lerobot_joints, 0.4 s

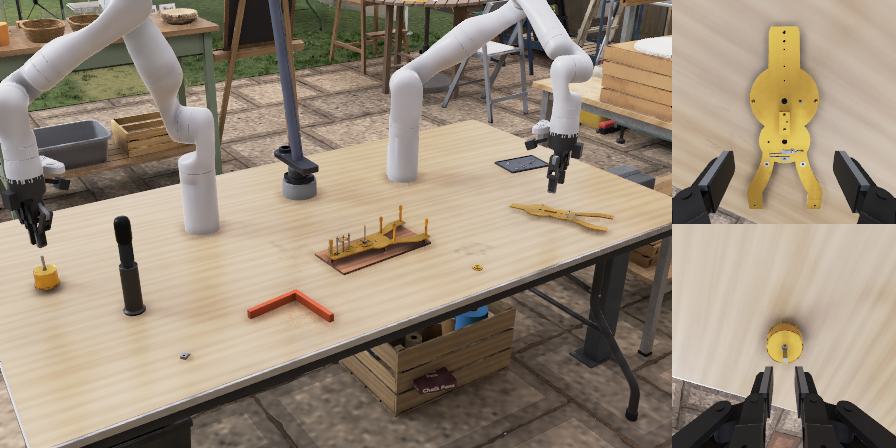R joints -47 34 46 105 -30 53 36, 157 -752 134, 0 0 -100, 94 34 0, 20. L joints -60 52 -57 98 47 57 137, 495 523 89, 4 -5 -100, -49 87 -7, 85. Camera 1775 -952 876, -77 47 -44, 52 85 -1
{"right_j1.pos": -46.6, "right_j2.pos": 34.0, "right_j3.pos": 45.6, "right_j4.pos": 105.4, "right_j5.pos": -29.9, "right_j6.pos": 53.1, "right_j7.pos": 35.6, "right_grip.pos": 23, "left_j1.pos": -59.7, "left_j2.pos": 51.8, "left_j3.pos": -57.5, "left_j4.pos": 97.8, "left_j5.pos": 47.4, "left_j6.pos": 56.6, "left_j7.pos": 136.6, "left_grip.pos": 100}

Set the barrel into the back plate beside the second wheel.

{"right_j1.pos": -47.4, "right_j2.pos": 36.7, "right_j3.pos": 44.4, "right_j4.pos": 107.3, "right_j5.pos": -33.3, "right_j6.pos": 49.5, "right_j7.pos": 34.2, "right_grip.pos": 23, "left_j1.pos": -59.7, "left_j2.pos": 51.8, "left_j3.pos": -57.5, "left_j4.pos": 97.8, "left_j5.pos": 47.4, "left_j6.pos": 56.7, "left_j7.pos": 136.6, "left_grip.pos": 100}
